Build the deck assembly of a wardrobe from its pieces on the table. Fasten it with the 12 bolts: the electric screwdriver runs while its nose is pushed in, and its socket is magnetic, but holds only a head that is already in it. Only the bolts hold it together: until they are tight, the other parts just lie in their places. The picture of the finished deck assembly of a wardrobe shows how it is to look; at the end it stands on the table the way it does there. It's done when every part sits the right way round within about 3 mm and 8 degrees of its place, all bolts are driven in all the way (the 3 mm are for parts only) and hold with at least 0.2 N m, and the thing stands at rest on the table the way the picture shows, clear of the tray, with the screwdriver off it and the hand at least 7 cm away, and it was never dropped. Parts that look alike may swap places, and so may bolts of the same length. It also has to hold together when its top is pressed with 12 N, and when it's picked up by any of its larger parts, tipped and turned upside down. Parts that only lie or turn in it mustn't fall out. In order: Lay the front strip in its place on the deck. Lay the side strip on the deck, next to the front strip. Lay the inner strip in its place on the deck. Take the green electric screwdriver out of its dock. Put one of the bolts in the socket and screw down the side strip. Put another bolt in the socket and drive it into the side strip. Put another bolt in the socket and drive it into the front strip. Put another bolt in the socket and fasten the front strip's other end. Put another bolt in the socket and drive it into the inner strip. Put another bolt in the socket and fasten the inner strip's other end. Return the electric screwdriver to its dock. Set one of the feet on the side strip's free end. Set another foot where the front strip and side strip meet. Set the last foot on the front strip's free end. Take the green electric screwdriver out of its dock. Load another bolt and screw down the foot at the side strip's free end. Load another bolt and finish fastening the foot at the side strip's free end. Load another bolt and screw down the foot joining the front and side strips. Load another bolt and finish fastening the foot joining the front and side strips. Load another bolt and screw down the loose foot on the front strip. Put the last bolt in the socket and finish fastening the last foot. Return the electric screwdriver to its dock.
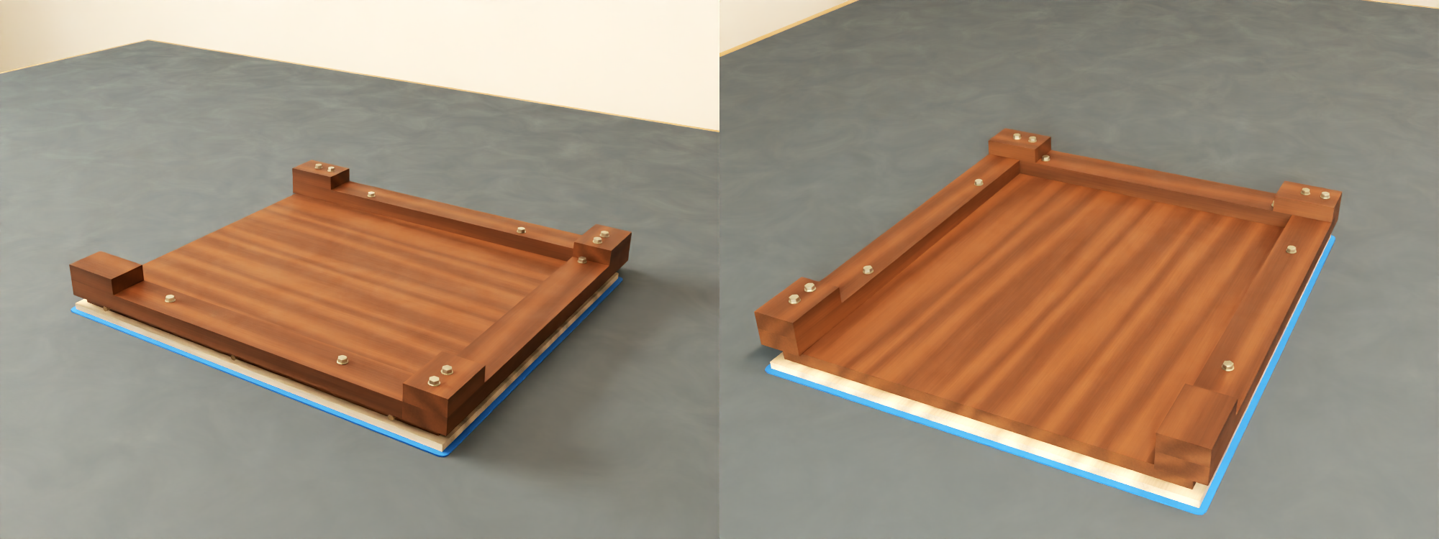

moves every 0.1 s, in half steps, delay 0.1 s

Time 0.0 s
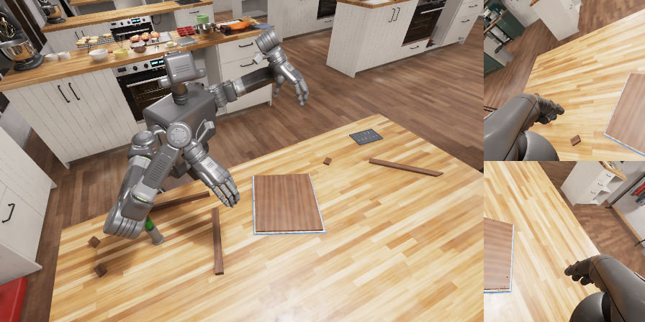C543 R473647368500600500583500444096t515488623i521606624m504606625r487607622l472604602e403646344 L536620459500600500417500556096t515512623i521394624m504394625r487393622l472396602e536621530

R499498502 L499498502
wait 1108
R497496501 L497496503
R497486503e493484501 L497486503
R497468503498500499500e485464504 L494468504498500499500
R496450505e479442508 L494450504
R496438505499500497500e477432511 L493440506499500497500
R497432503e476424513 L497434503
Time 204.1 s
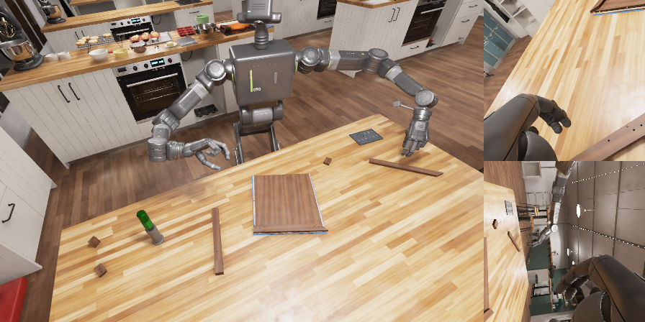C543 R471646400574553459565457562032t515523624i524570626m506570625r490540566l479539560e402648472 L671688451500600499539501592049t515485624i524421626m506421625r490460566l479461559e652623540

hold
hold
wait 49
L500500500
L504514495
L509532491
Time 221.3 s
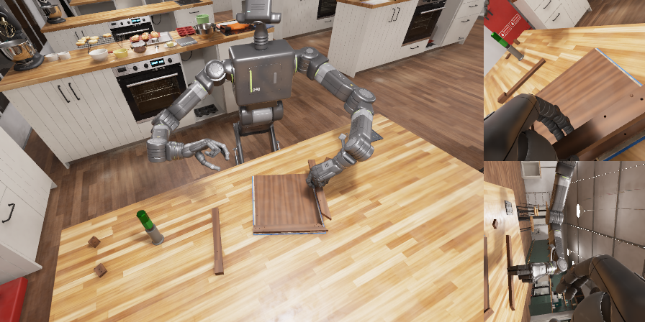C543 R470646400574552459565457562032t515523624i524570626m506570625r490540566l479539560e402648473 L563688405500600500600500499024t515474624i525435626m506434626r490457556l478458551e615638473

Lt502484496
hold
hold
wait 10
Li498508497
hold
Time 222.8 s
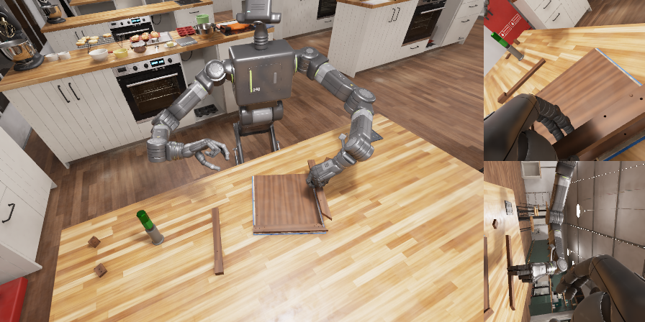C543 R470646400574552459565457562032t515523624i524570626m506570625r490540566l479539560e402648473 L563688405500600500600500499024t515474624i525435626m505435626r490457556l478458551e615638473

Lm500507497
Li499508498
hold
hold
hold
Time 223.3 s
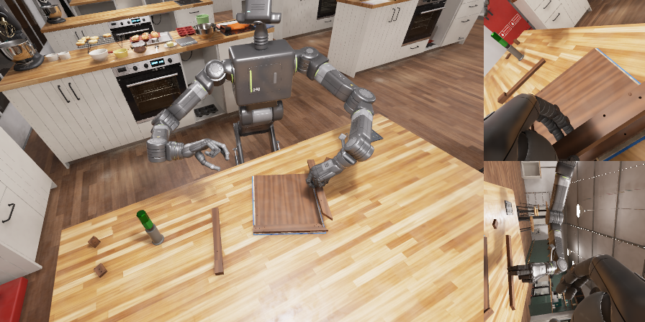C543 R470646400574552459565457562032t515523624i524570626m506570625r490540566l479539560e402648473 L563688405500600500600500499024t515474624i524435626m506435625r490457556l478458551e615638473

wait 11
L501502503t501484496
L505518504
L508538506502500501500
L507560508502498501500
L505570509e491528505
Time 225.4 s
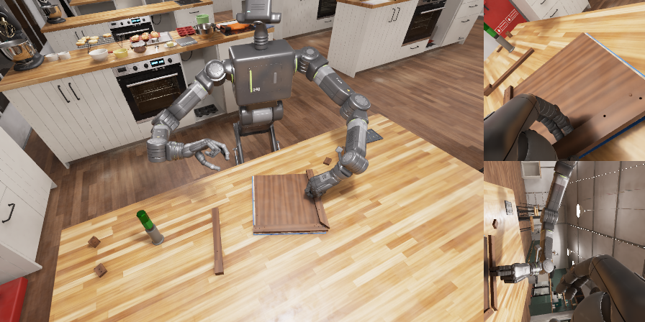C543 R470646400574552459565457562032t515523624i524570626m506570625r490540566l479539560e402648473 L564706406500600501600500500024t515474624i524435626m506435625r490457556l478458551e612645474

L500506500
L502506501
L501506503
L501504503
L501504503
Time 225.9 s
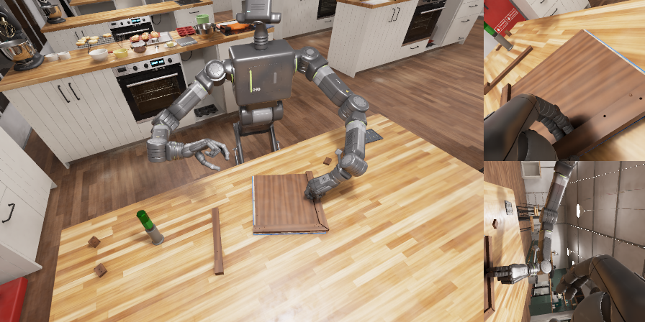C543 R470646400574552459565457562032t515523624i524570626m506570625r490540566l479539560e402648473 L564708406500600501600500500024t515474624i524435626m506435625r490457556l478458551e611646474

hold
hold
hold
hold
hold
hold
hold
hold
hold
hold
hold
hold
hold
hold
hold
hold
hold
hold
hold
hold
Lm500506498
hold
Lt501484496
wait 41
L500502504
L498502504
L497502503
L497502503502502501500m500506499
hold
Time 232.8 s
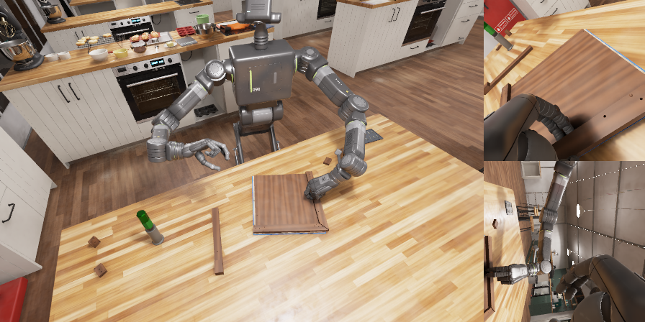C543 R470646400574552459565457562032t515523624i524570626m506570625r490540566l479539560e402648472 L564708406500600501600500500024t515474624i524435626m506435625r490457556l478458551e610647474

L498502504500502500500t501484496i499509498
Lt501484496m500506498
hold
L503502503
Li499507498
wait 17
Lt502484495
hold
hold
hold
hold
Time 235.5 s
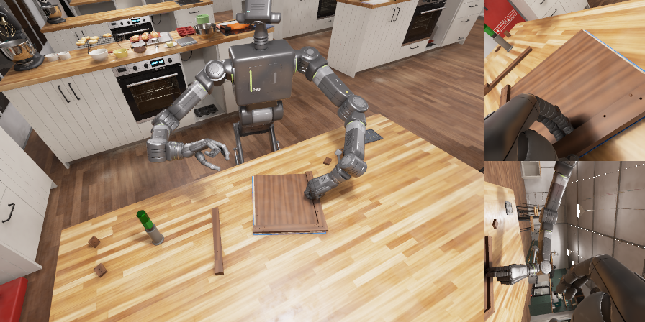C543 R470646400574552459565457562032t515523624i524570626m506570625r490540566l479539560e402648473 L564708406500600501600500499021t515472624i524436626m506436625r490457556l479458551e610647474

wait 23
Lt502485496
hold
Lt502484496
hold
hold
hold
hold
hold
hold
hold
hold
hold
hold
hold
hold
hold
hold
L501500503
Lt501487496i499506498m500505498
L501498503t500495499i500502499m500502499
Lt500501500i500499500m500499500
Lt500501500i500499500m500499500
Lt500502500i500498500m500498500
Lt500502500i500498500m500497500
Lt500505500i500494500m500494500r500501501l500500501
Lt500509500i500489500m500490500r500502503l500502504
L501498503t500507500r500503506
Li499494500r500502508l500501505
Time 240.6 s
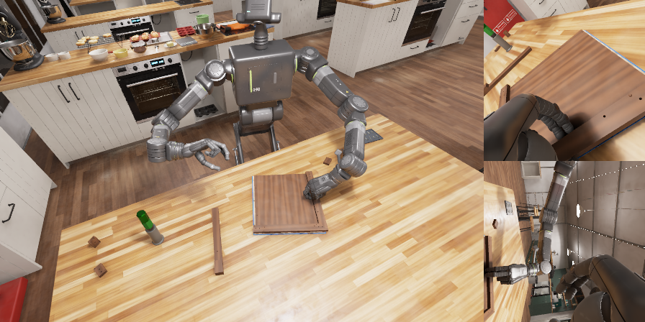C543 R470646400574552459565457562032t515523624i524570626m506570625r490540566l479539560e402648473 L564708406500600501600500499034t515479624i524429625m506429625r490458557l479459552e610647474

Ll500501505
Lr500500504
L501496503m500499500r500500502l500501503
L501474503
L499448502
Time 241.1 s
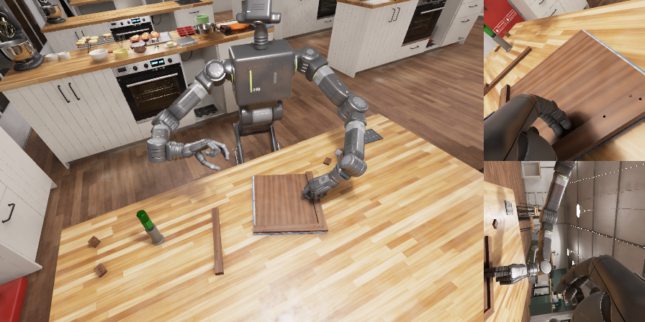C543 R470646400574552459565457562032t515523624i524570626m506570625r490540566l479539560e402648473 L564708406500600501600500499044t515483624i523423625m506424625r490460565l479461559e610647474

L501422503
L503414503e523460497
L503420503
L502440501
L501466503
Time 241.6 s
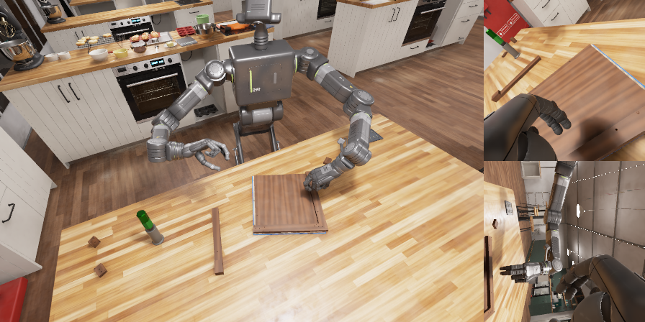C543 R470646400574552459565457562032t515523624i524570626m506570625r490540566l479539560e402648473 L564692406500600501600500499045t515483624i523423625m506423625r490460566l479461560e615639474

L502484501
hold
hold
hold
hold
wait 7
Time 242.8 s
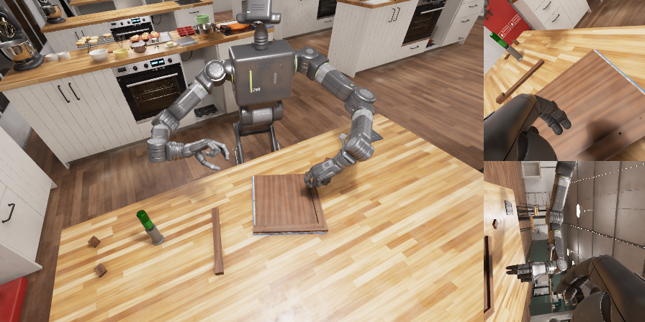C543 R470646400574552459565457562032t515523624i524570626m506570625r490540566l479539560e402648473 L564688406500600501600500499045t515483624i523423625m506423625r490460566l479461560e615638473

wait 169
B501494506
B503482518
B505467532
B507456542
B508448549
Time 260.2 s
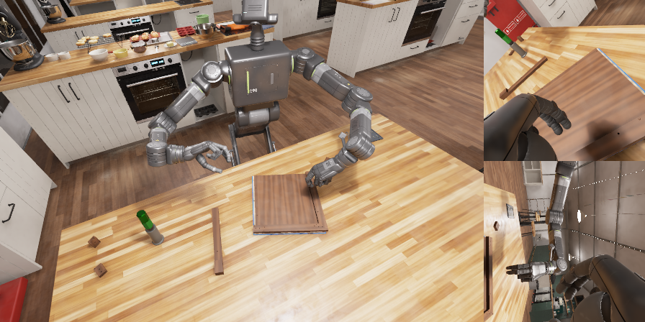C543 R472646395577553463561457566032t515523624i524570626m506570625r490540566l479539560e398648465 L564689407499600501600501505045t515483624i523423625m506423625r490460566l479461560e612638476

B509446552
B509448551
B508453546
B506464536
B504477523
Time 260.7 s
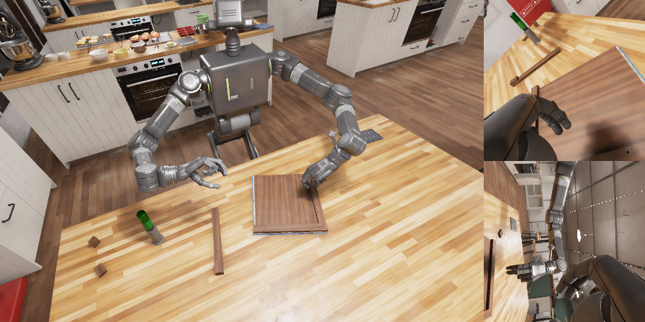C543 R470646379582552477549457576032t515523624i524570626m506570625r490540566l479539560e388648436 L560688407500600501597500522045t515483624i523423625m506423625r490460566l479461560e595638484

B502490510
hold
hold
hold
hold
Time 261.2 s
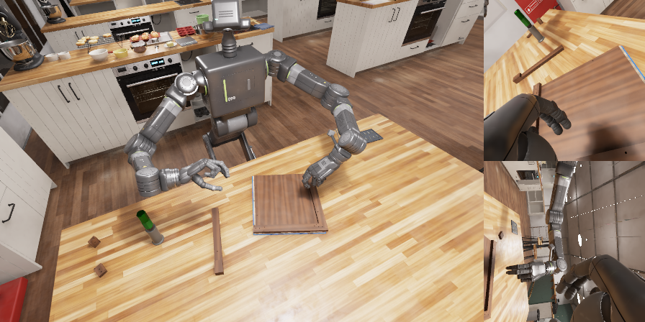C543 R472646377582553480547457577032t515523624i524570626m506570625r490540566l479539560e386648429 L561688408499600501597501525045t515483624i523423625m506423625r490460566l479461560e592638486

hold
hold
L501498503
hold
hold
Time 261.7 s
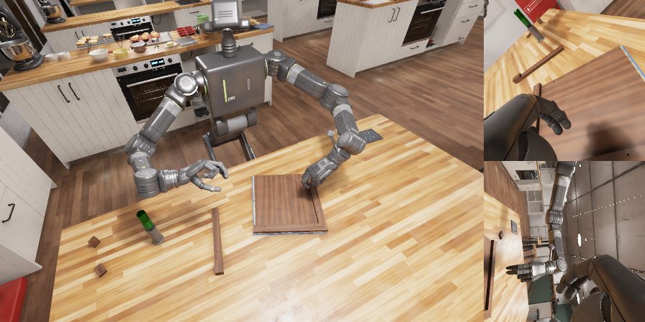C543 R471646377583552480547457577032t515523624i524570626m506570625r490540566l479539560e386648429 L560688407500600501597500525045t515483624i523423625m506423625r490460566l479461560e592638486

hold
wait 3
R501500503501502503500t500496500i500504500m500504500
R499506502502504505500t500492500i500508500m500508500
R496514500506508511500t500492500m500508500
R490526498511512518500
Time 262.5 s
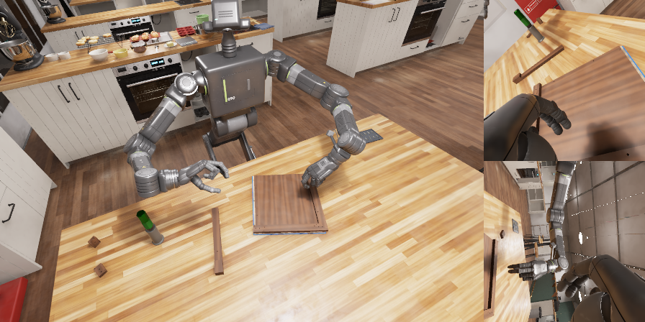C543 R471647376581554479549457576042t515518625i524576626m506576625r490540566l479539560e386648429 L560688407500600501597500525045t515483624i523423625m506423625r490460566l479461560e592638486

R489536495517516525500
R490544493520520529500
R491546491519520531500
R490546493519520531500
R488546492519520531500
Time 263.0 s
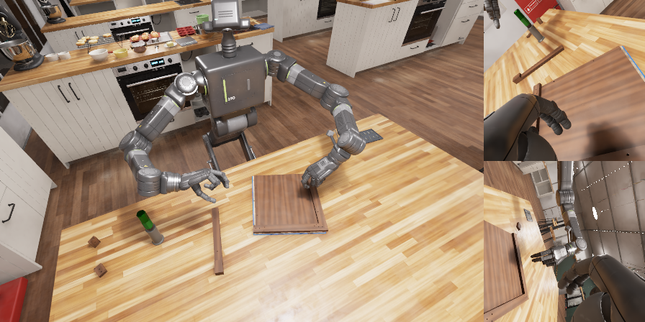C543 R468658374564573478568460562049t515515624i524578626m506579625r490540566l479539560e382645430 L560688407500600501597500525045t515483624i523423625m506423625r490460566l479461560e592638486

R488546492519522531500
R489546491518522533500
R490546489518522533500
R490548489519522531500
R491548491519520531500
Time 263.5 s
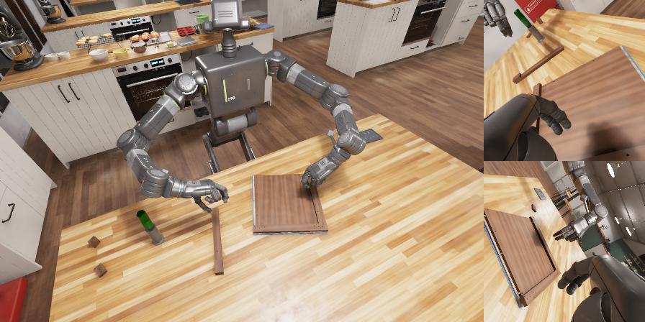C543 R464670372539590482586471542049t515515624i524578626m506579625r490540566l479539560e382642429 L560688407500600501597500525045t515483624i523423625m506423625r490460566l479461560e592638486

R490548493519520531500
R489546491520520533500
R489546491519522531500
R489546491519520531500
R491542491514518526500
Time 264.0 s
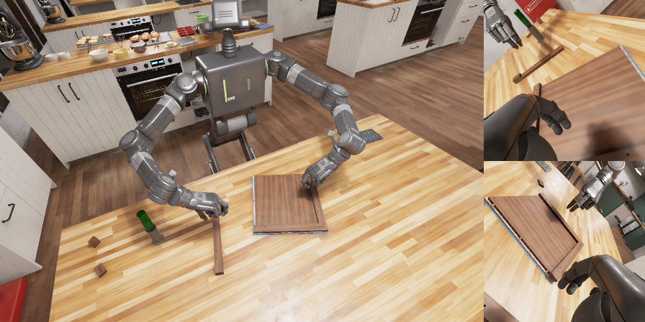C543 R460683369513599493597489523049t515515624i524578626m506579625r490540566l479539560e386641425 L560688407500600501597500525045t515483624i523423625m506423625r490460566l479461560e592638486

R492530494511512520500
R495518497507508514500
R498506499504504506500
R499500502
hold
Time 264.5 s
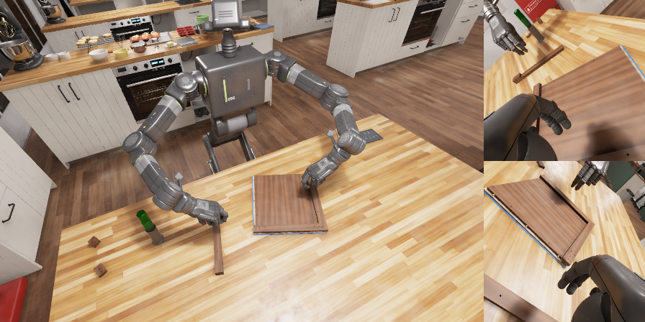C543 R458689368500600501599500515049t515515624i524578626m506579625r490540566l479539560e390641423 L560688407500600501597500525045t515483624i523423625m506423625r490460566l479461560e592638486

hold
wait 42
R502500501
R503512495
R507528485
R508550477
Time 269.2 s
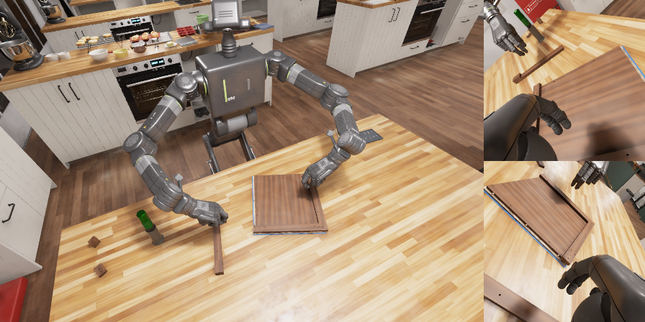C543 R458690367500600500599500515049t515515624i524578626m506579625r490540566l479539560e391642423 L560688407500600501597500525045t515483624i523423625m506423625r490460566l479461560e592638486

R507564470
R506572472
R506568477
R503558488
R502546496
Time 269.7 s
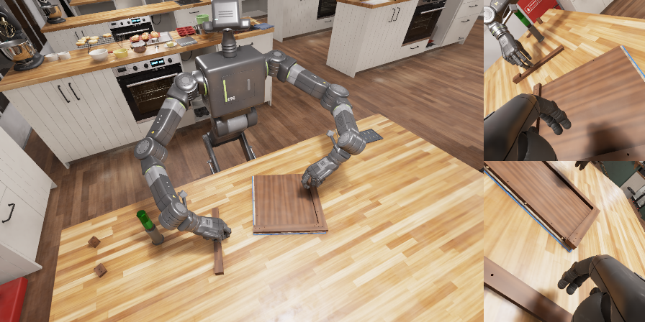C543 R460706361500600501599500515049t515515624i524578626m506579625r490540566l479539560e400647420 L560688407500600501597500525045t515483624i523423625m506423625r490460566l479461560e592638486

R499530502
R501518503
R499508502
R501502503498500499500t500505500i500496500m500497500
Rt500510500i500491500m500491500
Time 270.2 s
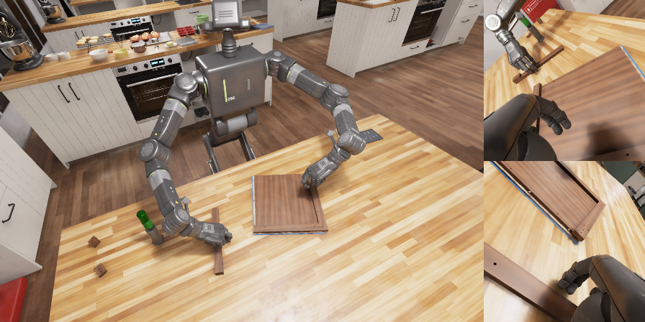C543 R460712360500600501599500515048t515515624i524578626m506579625r490540566l479539560e403650420 L560688407500600501597500525045t515483624i523423625m506423625r490460566l479461560e592638486

Rt500513500i500487500m500488500
Rt500512500i500486500m500488500
Rt500510500i500493500m500488500
Rt500500499i500496499m500499500
R499498502t501506498i499494498m500497498l500500499
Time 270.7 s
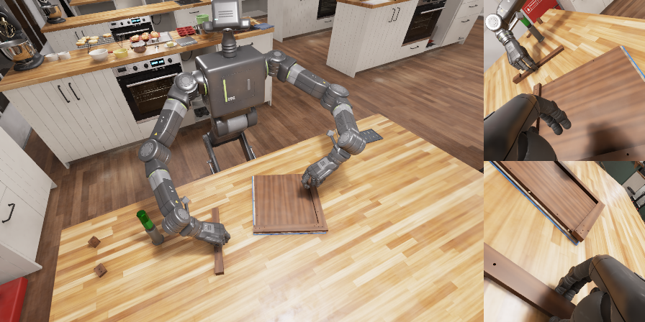C543 R460712360500600500599500515025t515526625i524566627m507566627r490540566l479539560e403650421 L560688407499600501597500525045t515483624i523423625m506423625r490460566l479461560e592638486

Rt501512496i499492497m499495496r500500497l500500497
Rt502517495i499490497m499493497
Rr500500497l501500497
Rt502517496r500500497l501501498
Rl501501498
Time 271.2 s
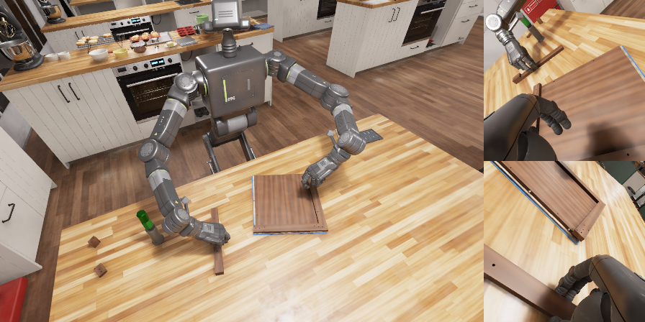C543 R460712360500600500599500515024t515526624i524565626m506566625r490540562l479540556e403650421 L560688407500600501597500525045t515483624i523423625m506423625r490460566l479461560e592638486

Rr500500497l500500498
Rr500501497l500500498
Rl500500498
Rr500501497l500501498
Rl500501498
Rr500501498
Rl500501499
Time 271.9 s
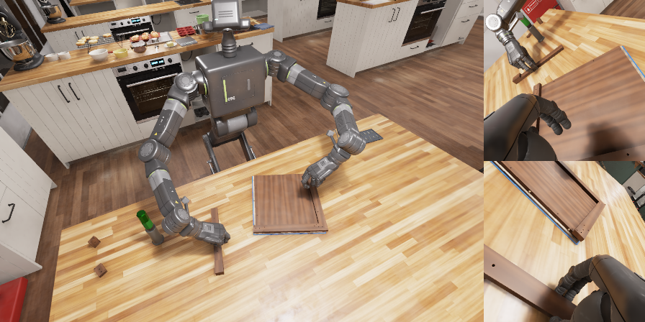C543 R460712360500600500599500515024t515526624i524565626m506566625r490541557l479541552e403650421 L560688407500600501597500525045t515483624i523423625m506423625r490460566l479461560e592638486

Rr500501499
Rr500501499
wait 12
R501492503
R501486503
R501468503
R501446503
R503426503500498500500
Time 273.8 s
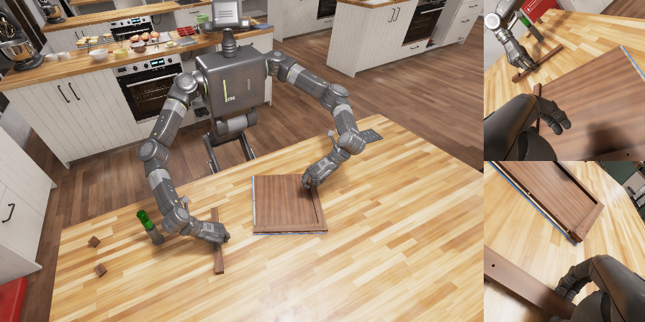C543 R460710360500600500599500515024t515526624i524565626m506566625r490543556l478542551e402649421 L560688407500600501597500525045t515483624i523423625m506423625r490460566l479461560e592638486

R504420506500492500500
R508434512500482500500
R513456519500472500500
R518478524500466500500
R519490526500462500500
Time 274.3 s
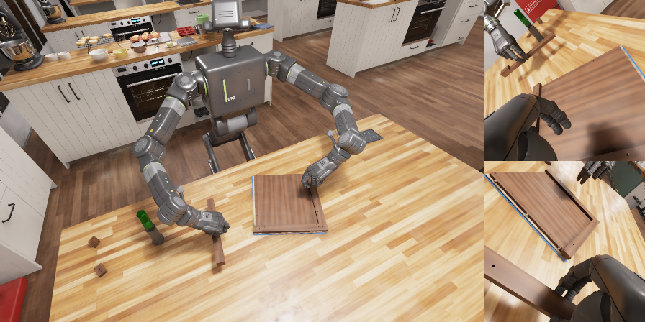C543 R461695362500600500597500525024t515526624i524565626m506566625r490543556l478542551e400644419 L560688407500600501597500525045t515483624i523423625m506423625r490460566l479461560e592638486

R520492529502458501500
R522492530500456500500
R520492529500458500500
R520494529500460500500
R520494529500458500500
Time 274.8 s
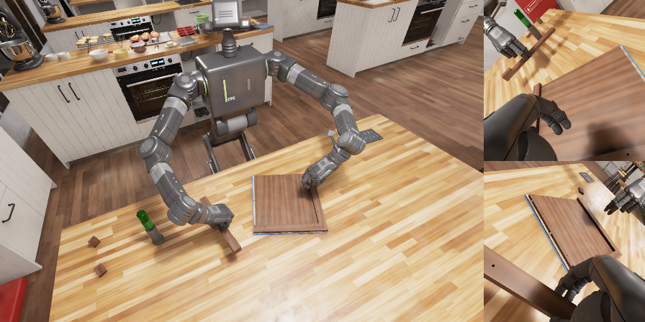C543 R466694368500600500583500555024t515526624i524565626m506566625r490543556l478542551e407643416 L560688407500600501597500525045t515483624i523423625m506423625r490460566l479461560e592638486

R521494527500458500500
R519494526499458502500
R520494529499458502500
R518494528500458500500
R519492526502458501500
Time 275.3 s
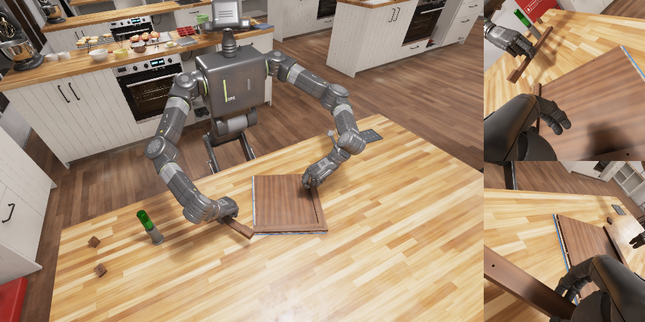C543 R470693374500600500559500581024t515526624i524565626m506566625r490543556l478542551e415642414 L560688407500600501597500525045t515483624i523423625m506423625r490460566l479461560e592638486

R519492526502460501500
R518494528500460500500
R520494529500458500500e528490493
R520494529500458500500e528482491
R521494527500458500500
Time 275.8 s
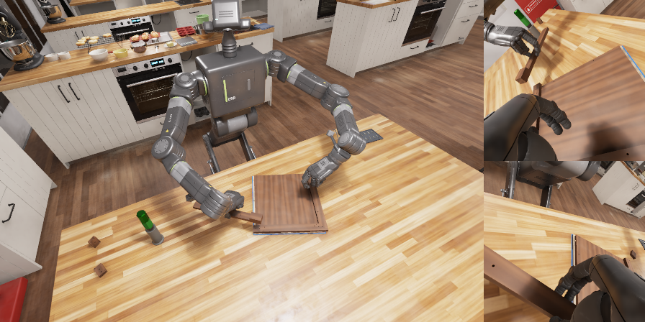C543 R474692380500600500529500596024t515526624i524565626m506566625r490543556l478542551e422641412 L560689407499600501597500525045t515483624i523423625m506423625r490460566l479461560e592638486

R519494526500458500500e530476492
R520496529500458500500e530474492
R521494527500458500500
R520492529500460500500e529474494
R518492528500458500500
